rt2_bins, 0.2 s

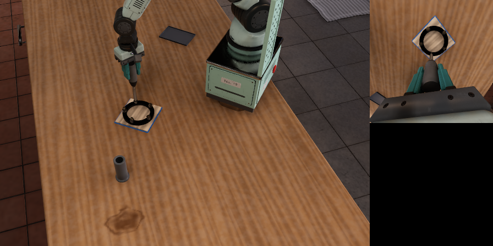R 340 248 934, 0 0 -100, 44 90 0, 34. Camera -339 1163 1928, 30 -59 -75, -89 -45 0

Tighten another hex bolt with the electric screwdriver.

0 128 128 128 128 128 128 255
